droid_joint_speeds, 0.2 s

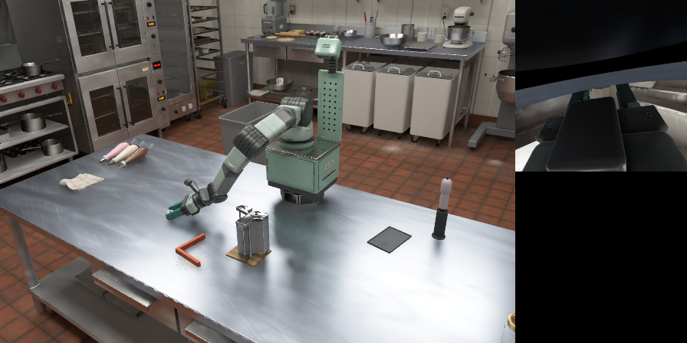R joints -9 86 -37 108 -146 45 41, 460 -357 21, 50 -76 -43, 83 55 0, 48. Camera 1507 891 947, -72 -54 -43, -59 81 -4

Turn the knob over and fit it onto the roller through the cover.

[0.00, 0.04, 0.01, -0.04, 0.03, 0.00, -0.01, 0.49]
